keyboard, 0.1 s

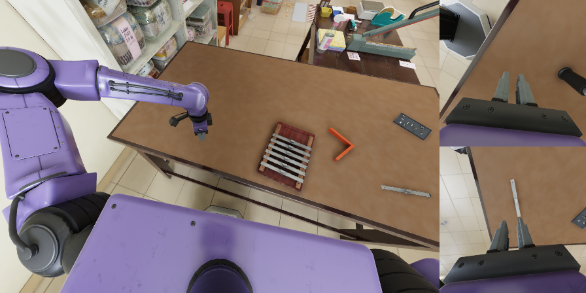R 779 385 117, 0 100 0, 21 0 98, 22. L -75 532 345, 0 100 0, -19 0 98, 19. Base. Camera 642, 0 88 48, 100 0 0

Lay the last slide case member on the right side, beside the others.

R> f2
